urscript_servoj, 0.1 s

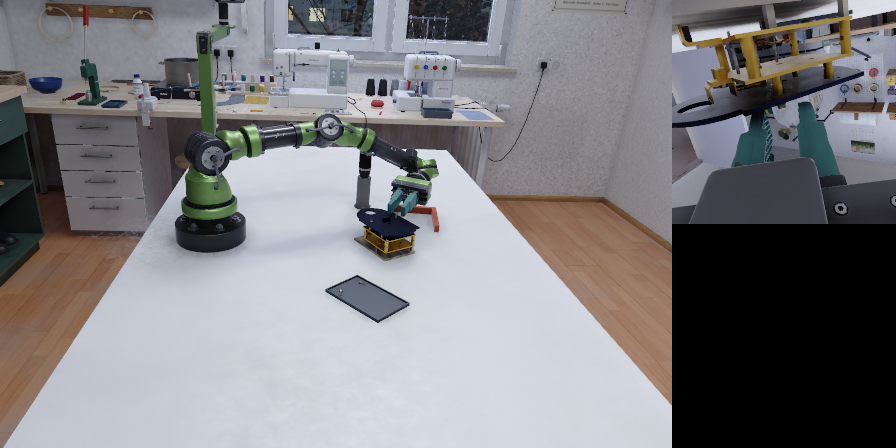R joints -29 81 -33 41 -94 157 -122, 458 -4 90, -49 -85 -18, 87 -50 0, 24. Camera 222 -1189 571, 7 91 -41, 100 -5 4
servoj([-0.5042, 1.4102, -0.5681, 0.7223, -1.6417, 2.7350, -2.1353])
rq_move(190)

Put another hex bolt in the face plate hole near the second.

servoj([-0.5166, 1.3969, -0.6029, 0.7217, -1.6505, 2.7598, -2.1862])
